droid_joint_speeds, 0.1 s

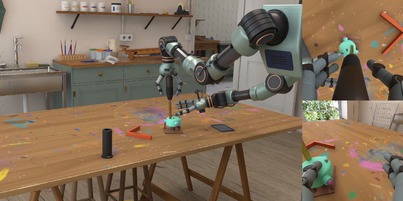R joints 32 -12 40 74 -38 -11, 700 51 91, 62 73 -29, 78 -63 8, 120, tips 0 -69 145, 12 68 147, -12 68 147. L joints 49 -6 64 1 -111 -114, 640 163 203, 2 -9 -100, 49 87 -7, 55, tips 0 37 146, 12 -35 147, -12 -35 147. Torso joints 741. Base. Camera -803 1298 553, 80 -57 -21, -58 -82 3

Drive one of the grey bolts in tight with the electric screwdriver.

[0.13, 0.01, -0.28, 0.20, 0.05, -0.22, 0.05, 0.000, 0.000, 0.000, 0.000, 0.000, 0.000, 0.000, 0.000, 0.000, 0.03, -0.01, -0.05, -0.02, -0.06, 0.99, 0.56, 0.000, 0.000, 0.000, 0.000, 0.000, 0.000, 0.000, 0.000, 0.000, 0.000, 0.000, 0.000, 0.00]
